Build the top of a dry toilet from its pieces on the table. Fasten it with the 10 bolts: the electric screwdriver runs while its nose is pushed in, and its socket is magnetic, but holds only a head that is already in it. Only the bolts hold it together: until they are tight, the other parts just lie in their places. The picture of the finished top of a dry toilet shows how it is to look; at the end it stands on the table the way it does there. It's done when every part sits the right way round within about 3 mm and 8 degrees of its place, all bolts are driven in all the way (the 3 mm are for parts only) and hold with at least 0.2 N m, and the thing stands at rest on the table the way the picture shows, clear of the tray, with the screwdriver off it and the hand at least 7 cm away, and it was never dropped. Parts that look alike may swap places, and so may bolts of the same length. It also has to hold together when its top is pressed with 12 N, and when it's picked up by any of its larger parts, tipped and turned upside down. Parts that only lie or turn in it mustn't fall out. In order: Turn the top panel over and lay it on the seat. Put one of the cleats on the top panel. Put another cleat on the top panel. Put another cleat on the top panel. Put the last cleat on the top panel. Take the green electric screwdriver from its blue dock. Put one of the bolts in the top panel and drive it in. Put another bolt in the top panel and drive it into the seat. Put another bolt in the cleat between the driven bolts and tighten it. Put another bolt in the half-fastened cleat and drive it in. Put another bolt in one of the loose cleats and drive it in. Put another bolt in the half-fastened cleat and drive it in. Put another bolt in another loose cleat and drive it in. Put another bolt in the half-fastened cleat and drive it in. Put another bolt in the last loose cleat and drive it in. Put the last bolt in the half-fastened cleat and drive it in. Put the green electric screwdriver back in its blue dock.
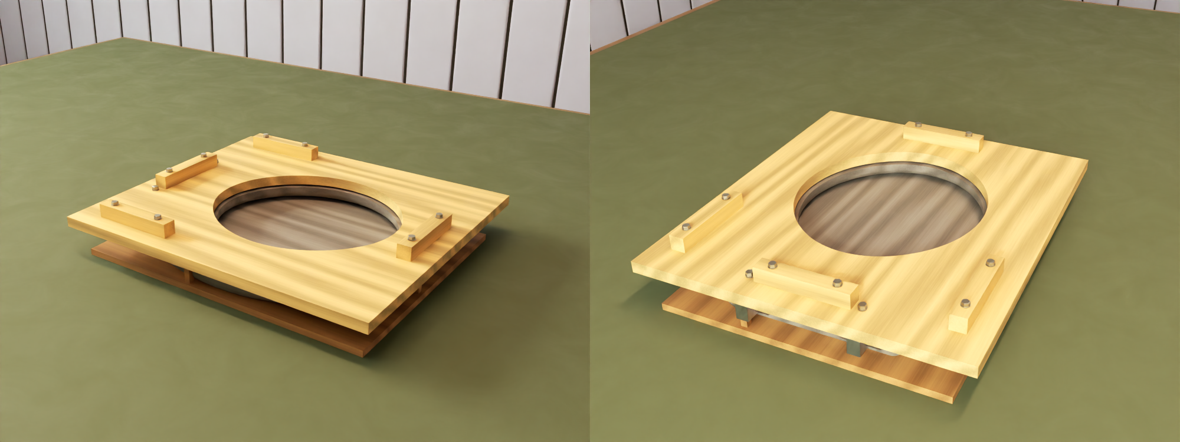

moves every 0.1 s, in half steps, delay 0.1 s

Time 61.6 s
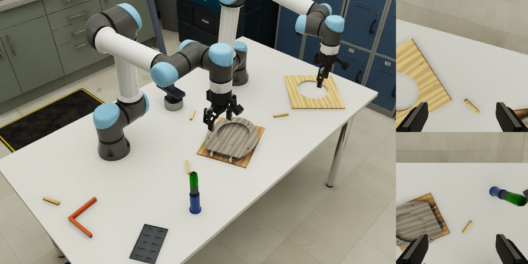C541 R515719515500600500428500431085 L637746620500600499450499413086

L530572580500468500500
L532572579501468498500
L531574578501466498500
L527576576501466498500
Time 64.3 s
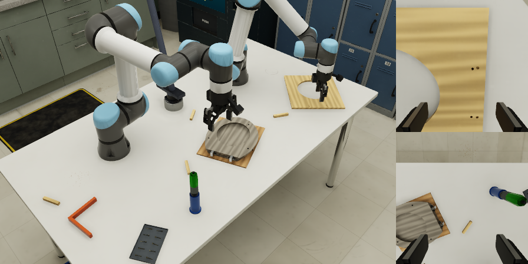C541 R515719515500600500428500431085 L649788651501600499496499400086

L496530500
L496538500501500503500
L496542503
L496540503
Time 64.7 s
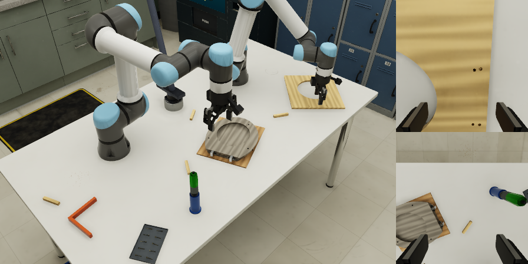C541 R515719515500600500428500431085 L649794651500600500496500400086

L497530501
L500516500
L500506500
hold
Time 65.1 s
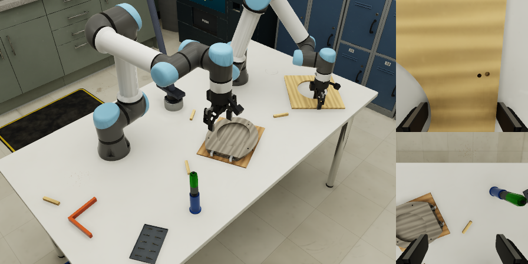C541 R515719515500600500428500431085 L648800652500600500496500400086

L500500500500500500482
hold
hold
hold
